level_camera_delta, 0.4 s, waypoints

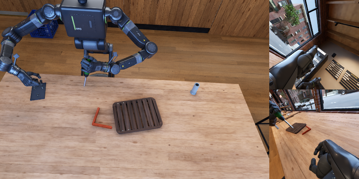R -561 967 796, 61 66 44, 47 14 -87, 4, tips 18 33 106, 18 61 108, 6 43 71, -10 41 63, -21 39 59. L -278 759 800, -91 -29 31, 19 39 90, 0, tips 65 -95 79, 21 -37 72, 5 -33 69, -11 -28 63, -28 -40 73. Base. Camera 1881, 4 79 61, 100 -6 0

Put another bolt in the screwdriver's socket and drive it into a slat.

R420563540475514549499t500500500i500500500m500500503r500499502l500500500 L599535459513468491500t499499500i501497495m500496494r500497495l500500499 B500500500
